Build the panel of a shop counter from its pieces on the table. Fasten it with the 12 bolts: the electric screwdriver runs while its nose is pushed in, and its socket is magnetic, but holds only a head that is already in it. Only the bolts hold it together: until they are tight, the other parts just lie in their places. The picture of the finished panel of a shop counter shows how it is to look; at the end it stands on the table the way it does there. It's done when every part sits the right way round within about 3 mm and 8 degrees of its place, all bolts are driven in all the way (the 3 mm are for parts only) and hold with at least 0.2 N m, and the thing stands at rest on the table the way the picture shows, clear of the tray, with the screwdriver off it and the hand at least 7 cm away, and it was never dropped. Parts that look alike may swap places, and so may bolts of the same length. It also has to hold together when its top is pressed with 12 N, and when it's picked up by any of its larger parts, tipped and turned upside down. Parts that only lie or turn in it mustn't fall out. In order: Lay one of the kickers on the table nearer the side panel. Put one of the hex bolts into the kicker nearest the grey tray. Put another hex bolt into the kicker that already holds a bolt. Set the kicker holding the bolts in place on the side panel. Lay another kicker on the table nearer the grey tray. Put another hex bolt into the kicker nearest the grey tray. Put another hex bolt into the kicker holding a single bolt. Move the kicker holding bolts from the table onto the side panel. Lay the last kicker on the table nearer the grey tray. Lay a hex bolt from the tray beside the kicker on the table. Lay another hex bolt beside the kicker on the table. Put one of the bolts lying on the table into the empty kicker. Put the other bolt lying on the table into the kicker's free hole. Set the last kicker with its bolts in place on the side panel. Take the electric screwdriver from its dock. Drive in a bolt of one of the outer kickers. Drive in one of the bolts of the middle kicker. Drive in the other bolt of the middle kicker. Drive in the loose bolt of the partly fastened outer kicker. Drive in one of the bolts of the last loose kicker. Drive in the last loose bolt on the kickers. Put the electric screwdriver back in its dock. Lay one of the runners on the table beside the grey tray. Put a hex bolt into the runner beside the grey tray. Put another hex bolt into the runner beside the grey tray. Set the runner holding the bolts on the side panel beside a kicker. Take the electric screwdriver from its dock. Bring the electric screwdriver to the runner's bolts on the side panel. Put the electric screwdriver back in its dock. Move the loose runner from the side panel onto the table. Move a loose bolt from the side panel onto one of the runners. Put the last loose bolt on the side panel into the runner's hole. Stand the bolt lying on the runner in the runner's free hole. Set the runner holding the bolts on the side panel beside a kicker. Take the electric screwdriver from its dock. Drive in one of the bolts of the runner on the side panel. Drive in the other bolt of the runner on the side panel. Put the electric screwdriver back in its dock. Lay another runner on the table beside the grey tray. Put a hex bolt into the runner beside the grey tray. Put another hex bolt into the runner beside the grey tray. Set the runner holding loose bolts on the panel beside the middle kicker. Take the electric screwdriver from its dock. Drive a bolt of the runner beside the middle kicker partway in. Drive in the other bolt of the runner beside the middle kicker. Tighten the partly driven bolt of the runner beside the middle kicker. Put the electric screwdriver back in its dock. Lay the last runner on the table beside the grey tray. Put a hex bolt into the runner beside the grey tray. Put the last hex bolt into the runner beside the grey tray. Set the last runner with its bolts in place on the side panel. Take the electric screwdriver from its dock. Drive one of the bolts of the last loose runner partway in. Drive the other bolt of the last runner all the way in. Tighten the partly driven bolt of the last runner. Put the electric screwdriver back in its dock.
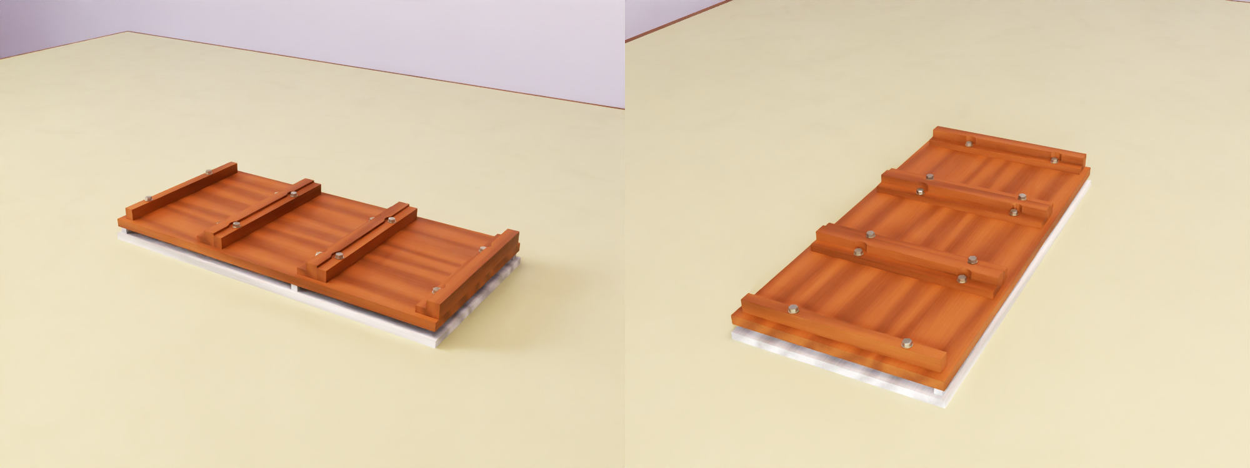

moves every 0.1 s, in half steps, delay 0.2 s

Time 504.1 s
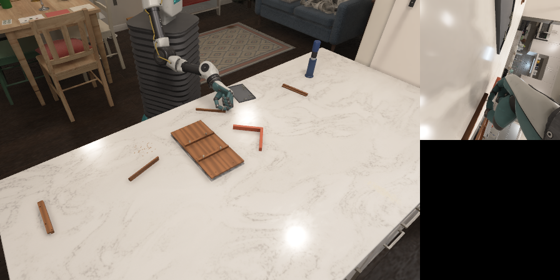C542 R511704528483549415599506484000t517539606i519552608m507543572r490540564l479539558e434679622

R498500501
hold
hold
hold
hold
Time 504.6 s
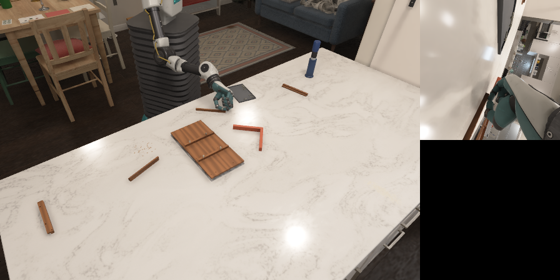C542 R511705528483549415599506484000t517539606i519552608m507543572r490540564l479539558e434679621

hold
hold
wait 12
Ri500499500
Rt500499500i500501500
Rt500497500i500503500
